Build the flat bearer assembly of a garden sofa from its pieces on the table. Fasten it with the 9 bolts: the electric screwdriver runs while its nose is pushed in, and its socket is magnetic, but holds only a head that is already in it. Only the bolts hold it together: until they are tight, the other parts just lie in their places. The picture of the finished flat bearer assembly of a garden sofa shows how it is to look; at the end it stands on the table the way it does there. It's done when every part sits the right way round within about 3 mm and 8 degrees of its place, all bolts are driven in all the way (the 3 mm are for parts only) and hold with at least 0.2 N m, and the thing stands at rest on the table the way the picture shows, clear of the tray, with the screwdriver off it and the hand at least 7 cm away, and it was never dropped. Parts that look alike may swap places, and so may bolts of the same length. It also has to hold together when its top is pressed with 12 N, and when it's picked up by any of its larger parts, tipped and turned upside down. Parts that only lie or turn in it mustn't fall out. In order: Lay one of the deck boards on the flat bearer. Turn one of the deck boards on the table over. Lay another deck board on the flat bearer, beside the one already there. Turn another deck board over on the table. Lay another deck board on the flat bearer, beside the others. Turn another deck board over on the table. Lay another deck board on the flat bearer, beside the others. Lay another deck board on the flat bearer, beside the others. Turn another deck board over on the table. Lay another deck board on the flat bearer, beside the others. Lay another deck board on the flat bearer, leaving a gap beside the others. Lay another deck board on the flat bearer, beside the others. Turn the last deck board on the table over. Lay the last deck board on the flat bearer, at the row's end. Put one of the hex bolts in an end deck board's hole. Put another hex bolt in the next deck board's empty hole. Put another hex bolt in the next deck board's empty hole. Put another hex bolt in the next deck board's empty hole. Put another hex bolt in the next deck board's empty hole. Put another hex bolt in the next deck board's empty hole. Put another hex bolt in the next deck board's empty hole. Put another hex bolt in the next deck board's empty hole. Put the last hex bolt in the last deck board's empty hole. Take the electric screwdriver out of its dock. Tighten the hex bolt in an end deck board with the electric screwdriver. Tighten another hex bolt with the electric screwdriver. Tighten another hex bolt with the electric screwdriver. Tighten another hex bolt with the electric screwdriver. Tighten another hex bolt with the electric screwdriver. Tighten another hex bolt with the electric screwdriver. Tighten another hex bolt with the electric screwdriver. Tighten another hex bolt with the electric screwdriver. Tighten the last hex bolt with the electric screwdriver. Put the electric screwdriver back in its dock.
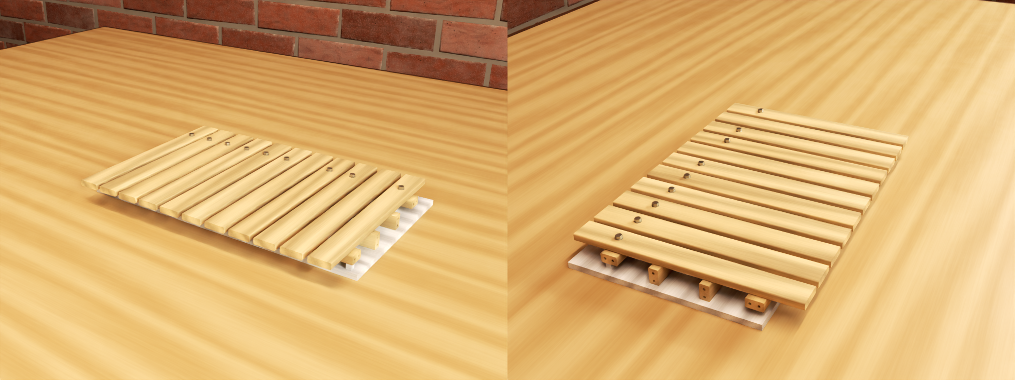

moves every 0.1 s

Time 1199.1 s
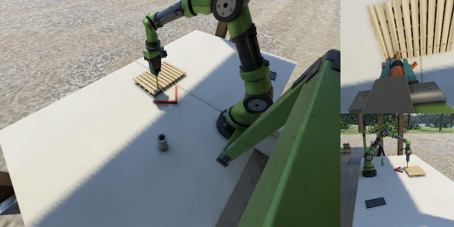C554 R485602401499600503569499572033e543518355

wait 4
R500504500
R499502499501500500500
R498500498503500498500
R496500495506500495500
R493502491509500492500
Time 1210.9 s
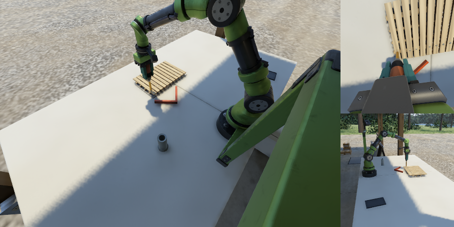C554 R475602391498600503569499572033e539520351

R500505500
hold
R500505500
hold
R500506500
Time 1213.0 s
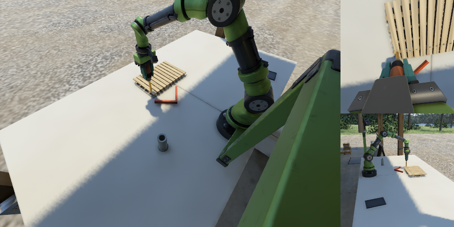C554 R475602391498600503569499572033e539520351

R501507500
hold
hold
hold
hold
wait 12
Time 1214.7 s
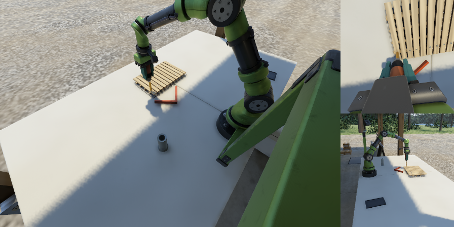C554 R475602391498600503569499572033e539520351

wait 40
R500506500
R500504500
R499501499502500499500
R497499497504500497500
R494501494508500493500
R492504491511500490500
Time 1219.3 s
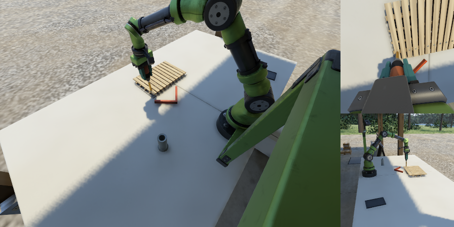C554 R473601389506599511568488572033e537521349

R490505489513500488500
R489506489513500487500
R489506490513500488500
R491505491512500489500
R494502494508500493500
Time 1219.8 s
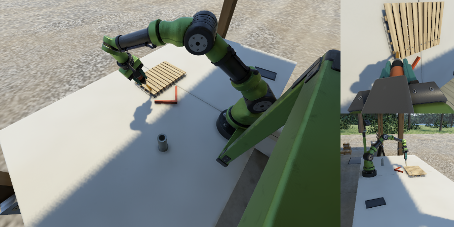C554 R468603384527590534562457565033e524531340

R496496497505500496500
R498488498
R500482496
R504475489499500502500
R508471478497500503500
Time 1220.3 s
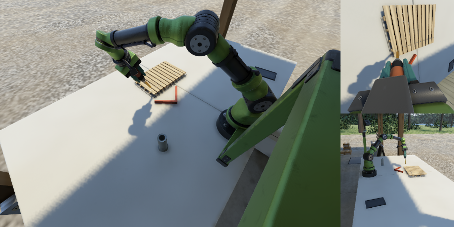C554 R468595380527590535562456565033e524531337

R512472467496500504500
R515475459495500504500
R516478455494500505500
R517480453494500505500
R518481453494500505500
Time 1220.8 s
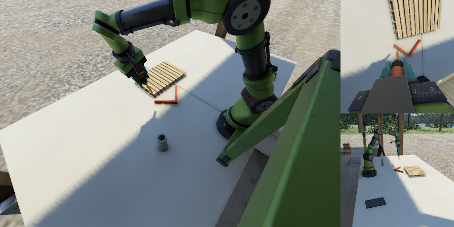C554 R477583358518595527565468569033e540516330

R519482453493500505500
R519484452493500505500
R518486450494499506500
R518487449494499506500e531487501
R518488450493500506500
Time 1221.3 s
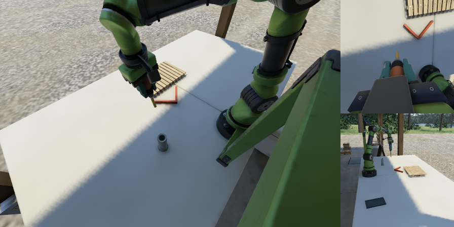C554 R487575331507599515567484572033e558507328

R518490451493500505500
R518494450493500505500
R516500453494500505500
R514507460495500505500
R510514473496500503500e507498503
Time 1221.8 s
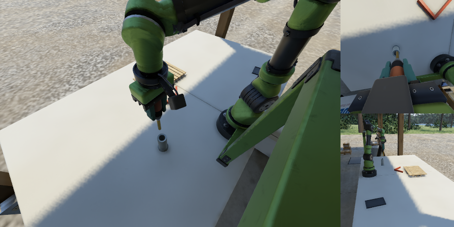C554 R495575309498600506568497573033e569503327

R506518487
R502515497
R501510499
R500505500
hold
